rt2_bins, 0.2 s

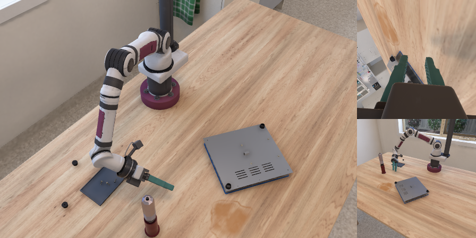R 321 -337 56, 69 42 -59, -69 13 -71, 29. Camera 638 -694 986, -39 50 -77, 78 62 1

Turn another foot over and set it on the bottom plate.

0 104 103 129 90 121 143 163
